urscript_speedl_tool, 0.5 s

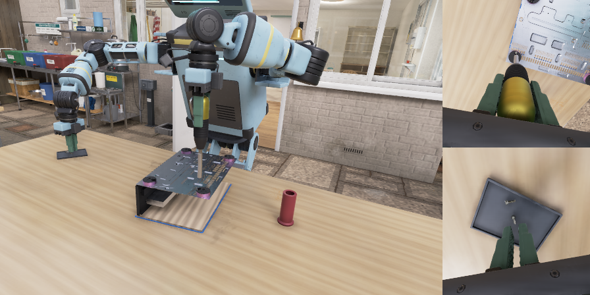R -606 450 1115, 0 100 0, 37 0 93, 9. L -39 174 660, 0 100 -1, 23 1 97, 36. Base. Camera 480, 2 35 94, 100 -5 0

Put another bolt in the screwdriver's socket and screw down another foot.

speedl(in_tool([0.004, -0.001, 0.024, 0.00, 0.00, 0.04]), a=5) # right
rq_move(233) # right
speedl(in_tool([0.000, 0.000, 0.000, 0.00, 0.00, 0.00]), a=5) # left
rq_move(254) # left
set_base([0.000, 0.000, 0.000])
